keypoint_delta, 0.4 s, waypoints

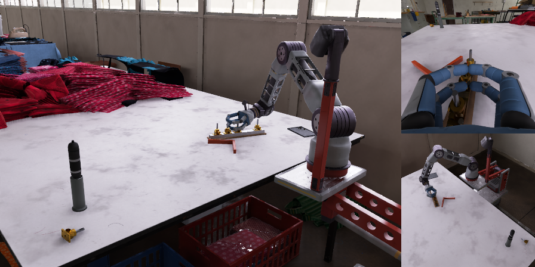R 155 573 1788, -81 26 -52, -55 -2 84, 0, tips 18 -6 130, 18 7 130, -18 10 132, -18 -9 132. Base. Camera 635, 1 33 94, 100 -2 0

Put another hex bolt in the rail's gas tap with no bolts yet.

R500504500502500496498500504t500500500i500500500m500497498r500504498 B500500500
